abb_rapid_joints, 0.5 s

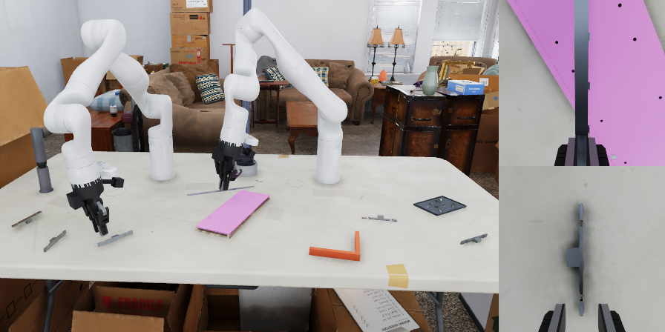R joints -8 51 -4 75 -2 61 145, 605 -366 62, -11 9 -99, 66 75 0, 26. L joints 81 46 59 104 -58 59 -126, 379 -46 105, 0 -18 -98, 77 63 -12, 7. Camera 1581 92 585, -94 -4 -33, -5 100 0
T_ROB_R: MoveAbsJ [-8.4,51.1,-3.7,74.7,-2.0,60.8,145.4], vmax, fine, tool0;
T_ROB_R: g_MoveTo 26.0;
T_ROB_L: MoveAbsJ [81.4,45.6,59.4,103.9,-58.3,58.6,-126.4], vmax, fine, tool0;
T_ROB_L: g_MoveTo 6.5;

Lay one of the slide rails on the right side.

T_ROB_L: MoveAbsJ [88.1,53.4,66.4,101.2,-58.2,64.2,-150.8], vmax, fine, tool0;
T_ROB_L: g_MoveTo 0.5;
